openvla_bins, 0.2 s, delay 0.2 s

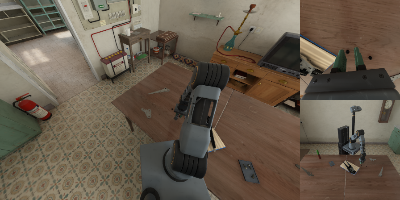R 238 121 822, 0 63 78, -91 -32 25, 24. Base. Camera 780, 0 -62 -78

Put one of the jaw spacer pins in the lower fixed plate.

129 127 128 128 128 128 66 128 128 128
